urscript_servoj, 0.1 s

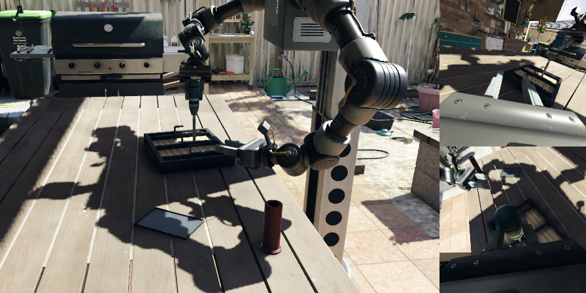R joints 64 29 -94 119 -31 -21 -110, 396 37 211, 7 77 -64, 100 -9 0, 36. L joints -22 60 -55 103 45 31 -140, 312 323 131, 81 -58 -2, -58 -81 1, 40. Torso joints 839. Base. Camera 407 1458 543, -7 -94 -34, -100 7 2
servoj([1.1149, 0.5098, -1.6429, 2.0737, -0.5339, -0.3656, -1.9147]) # right
rq_move(171) # right
servoj([-0.3759, 1.0485, -0.9676, 1.7975, 0.7842, 0.5478, -2.4470]) # left
rq_move(161) # left
set_torso([0.839])
set_base([0.000, 0.000, 0.0000])

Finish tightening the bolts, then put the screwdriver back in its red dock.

servoj([1.1018, 0.5069, -1.6458, 2.0697, -0.5232, -0.3853, -1.9302]) # right
rq_move(194) # right
servoj([-0.3747, 1.0484, -0.9672, 1.7963, 0.7832, 0.5477, -2.4455]) # left
set_base([0.000, 0.000, -0.0001])
